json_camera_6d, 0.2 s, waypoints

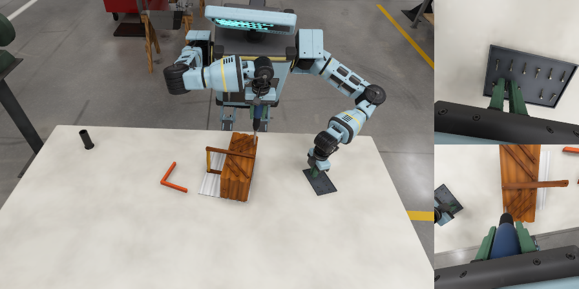R 161 -115 1145, 0 70 72, -100 -3 4, 34. L 448 135 1331, 0 70 71, 25 69 -68, 10. Base. Camera 1823, 0 -70 -71
{"right": {"position": [0.161, -0.115, 1.145], "rotation": [-0.048, 0.715, -0.697, -0.999, -0.031, 0.037], "gripper": 0.034}, "left": {"position": [0.448, 0.135, 1.331], "rotation": [0.969, -0.177, 0.173, 0.248, 0.690, -0.681], "gripper": 0.010}, "base": [0.000, 0.000, 0.000]}

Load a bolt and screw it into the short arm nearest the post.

{"right": {"position": [0.161, -0.121, 1.138], "rotation": [-0.049, 0.715, -0.698, -0.999, -0.031, 0.037], "gripper": 0.001}, "left": {"position": [0.448, 0.136, 1.332], "rotation": [0.969, -0.178, 0.173, 0.248, 0.689, -0.681], "gripper": 0.010}, "base": [0.000, 0.000, 0.000]}
